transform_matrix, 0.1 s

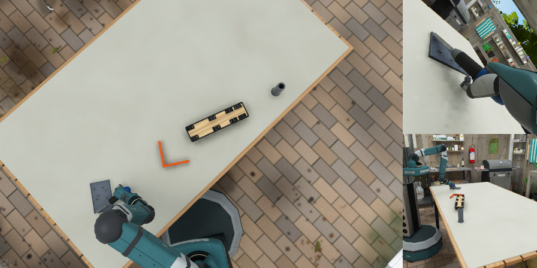R 404 300 11, 34 11 -93, 59 75 30, 0, tips 36 62 103, 20 35 71, 5 35 70. Base. Camera 432 -86 1386, 11 -3 -99, -22 -98 1
matrix: -0.730 0.591 0.344 0.404 0.656 0.747 0.108 0.300 -0.193 0.304 -0.933 0.011; gripper: 0.000; thumb: 0.036 0.062 0.103; index: 0.020 0.035 0.071; middle: 0.005 0.035 0.070
base: 0.000 0.000 0.000

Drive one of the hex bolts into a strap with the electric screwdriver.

matrix: -0.735 0.584 0.345 0.405 0.644 0.760 0.085 0.296 -0.213 0.285 -0.935 0.011; thumb: 0.034 0.065 0.101; index: 0.021 0.045 0.057; middle: 0.006 0.044 0.053
base: 0.000 0.000 -0.001
